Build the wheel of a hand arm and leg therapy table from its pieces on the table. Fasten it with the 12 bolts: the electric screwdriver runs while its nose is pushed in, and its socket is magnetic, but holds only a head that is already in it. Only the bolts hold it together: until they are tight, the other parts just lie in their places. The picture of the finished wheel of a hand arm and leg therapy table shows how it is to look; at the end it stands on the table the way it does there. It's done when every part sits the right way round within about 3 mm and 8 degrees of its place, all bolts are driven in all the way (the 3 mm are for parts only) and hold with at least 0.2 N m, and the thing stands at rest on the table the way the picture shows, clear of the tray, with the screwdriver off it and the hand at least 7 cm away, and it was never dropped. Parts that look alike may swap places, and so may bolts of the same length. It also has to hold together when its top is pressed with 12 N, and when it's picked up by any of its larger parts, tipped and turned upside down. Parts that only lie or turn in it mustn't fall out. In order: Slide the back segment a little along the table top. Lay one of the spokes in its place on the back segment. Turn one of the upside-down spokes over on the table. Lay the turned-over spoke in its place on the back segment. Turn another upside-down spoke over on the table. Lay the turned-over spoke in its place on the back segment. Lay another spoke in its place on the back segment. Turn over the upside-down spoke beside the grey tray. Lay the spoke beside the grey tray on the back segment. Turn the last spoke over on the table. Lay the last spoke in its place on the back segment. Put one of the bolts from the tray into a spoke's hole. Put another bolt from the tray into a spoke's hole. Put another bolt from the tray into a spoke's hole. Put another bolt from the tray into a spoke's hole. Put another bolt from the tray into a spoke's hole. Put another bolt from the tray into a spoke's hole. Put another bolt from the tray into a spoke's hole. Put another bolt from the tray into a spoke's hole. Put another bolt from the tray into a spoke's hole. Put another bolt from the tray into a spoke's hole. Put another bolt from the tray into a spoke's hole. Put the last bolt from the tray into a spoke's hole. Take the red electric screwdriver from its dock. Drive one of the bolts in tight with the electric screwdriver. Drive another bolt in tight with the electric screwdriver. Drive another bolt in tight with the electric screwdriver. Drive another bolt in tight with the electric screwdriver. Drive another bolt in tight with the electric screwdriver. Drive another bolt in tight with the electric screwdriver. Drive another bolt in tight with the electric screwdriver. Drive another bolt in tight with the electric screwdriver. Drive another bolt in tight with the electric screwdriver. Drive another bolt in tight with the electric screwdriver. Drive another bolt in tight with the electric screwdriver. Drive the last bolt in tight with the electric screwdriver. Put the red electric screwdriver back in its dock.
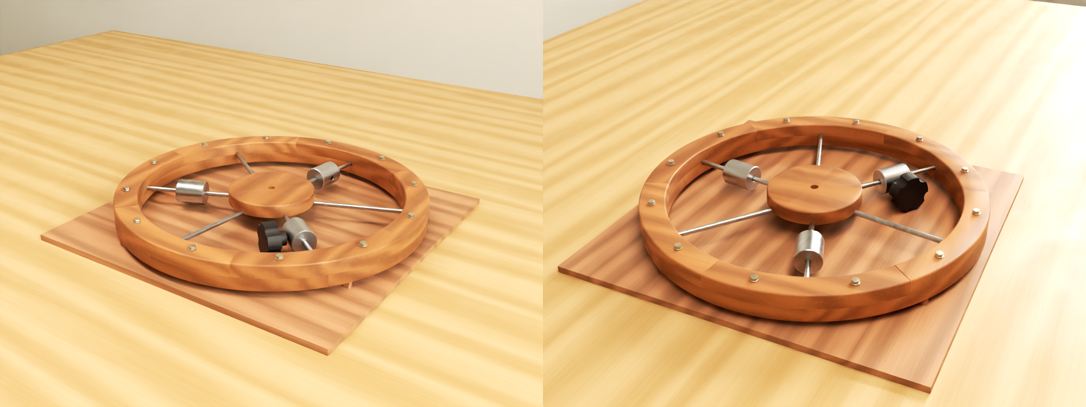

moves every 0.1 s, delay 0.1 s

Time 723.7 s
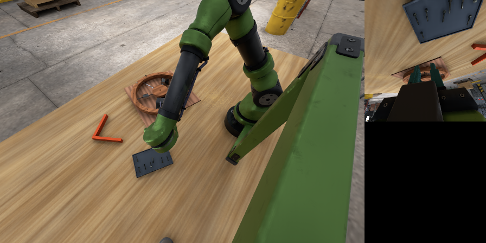C557 R483613305484580557404500474027e523522328

R503516480516499505500
R502521483514499504500e482528462
R501522488510499502500
R501520494
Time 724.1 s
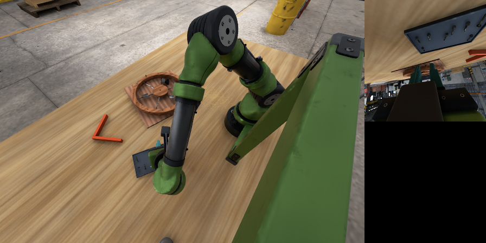C557 R484622298479565573404500472024e516532312

R500513498
hold
hold
R500500500
hold
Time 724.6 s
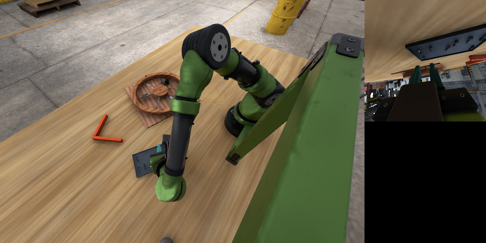C557 R484624298479566572404500472024e515535311

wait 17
R500500500500500500495
R500502500
R499504500500500500495
R499506500
R500506500500499500495
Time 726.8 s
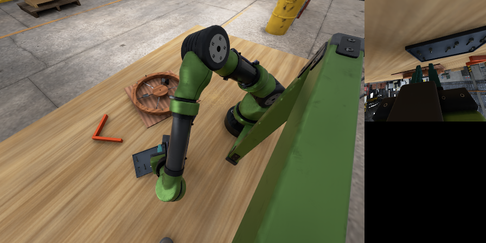C557 R484626298479566573404500472019e514536310

R500506499
R500505499500500500495
R500504499
R500504500
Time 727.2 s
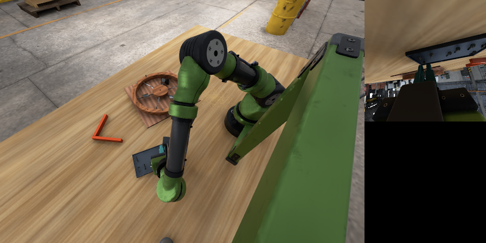C557 R484628297479565572404500472008e513537310

R500503500500504500500
R499501500500508500500
R499500500500509500500
R499500500500508500500
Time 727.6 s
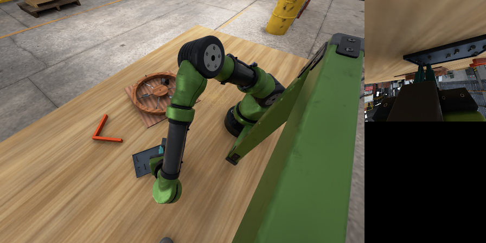C557 R484629297485565574402500481008e512539309

R500501500500505500500
R500502500
R500503500
R500503500
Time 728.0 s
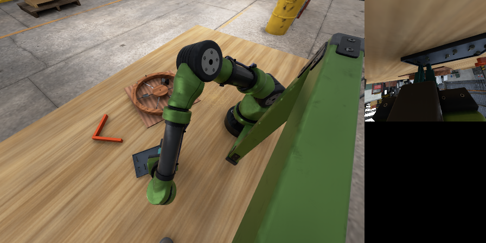C557 R484630297489565575401500485008e512540308

R500502500
hold
R500501500500500500497
hold
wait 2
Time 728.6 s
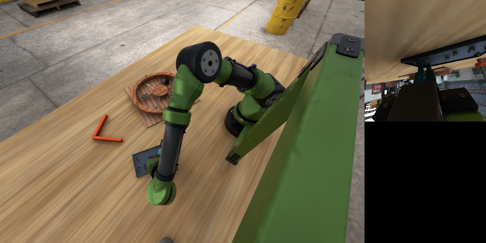C557 R484630297489565575401500485006e511541308

hold
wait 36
R499494501
R499486503499500500500
R498476507495502499500
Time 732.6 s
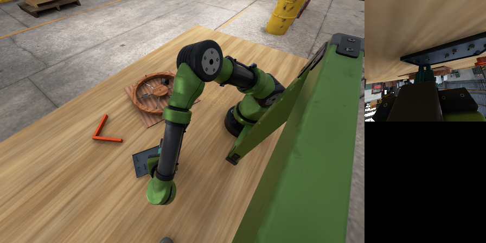C557 R484627298489566575401500485006e513538309

R497470511489505497500e509475533
R495470516486506497500
R494474521485506497500
R494477523484507497500
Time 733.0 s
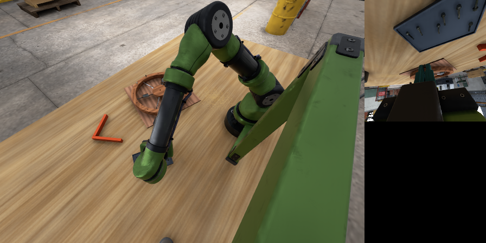C557 R482615304497579561400502493006e518527325

R494479523484507498500
R494483522484507498500
R494488522484507498500
R493492521484506499500
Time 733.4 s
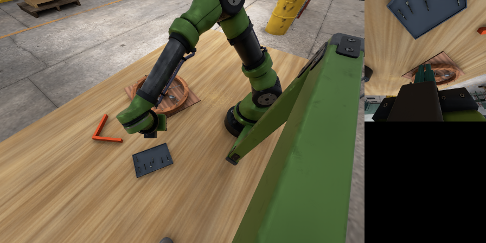C557 R479607315506593537400505504006e525521341

R492496519484506500500e512499534
R492500518484507500500
R492503518483507500500
R491503518483506501500
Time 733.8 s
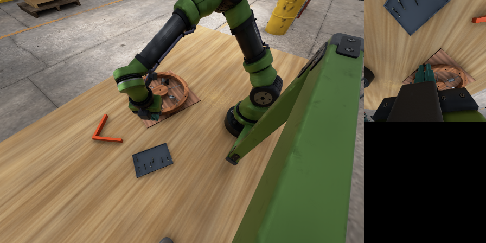C557 R475607322508599515401506511006e530521355

R490502519484506502500
R490502519484506502500
R490502519483506502500
R489502519483506503500
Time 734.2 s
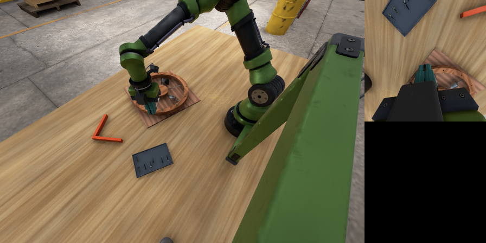C557 R470608332504599486402507519006e534525368

R489502519484506504500
R489503519484506504500
R490504519484506504500
R490504518484506505500
